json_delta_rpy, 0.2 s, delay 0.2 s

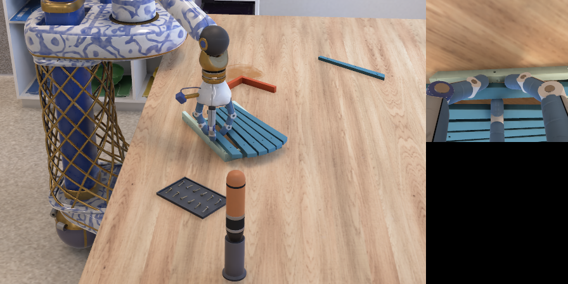R 359 -547 39, 0 0 -100, 4 100 0, 27, tips 0 -21 146, 18 10 146, -20 12 146. Base. Camera 483 -2168 903, -7 87 -48, 100 8 0

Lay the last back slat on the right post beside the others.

{"arm": {"position": {"x": -2.5, "y": -2.4, "z": 4.4}, "rotation": {"roll": 2.5, "pitch": -5.3, "yaw": -1.5}, "grip": 0.22, "middle": {"middle_x": -1.1, "middle_y": -0.2, "middle_z": 0.1}}}
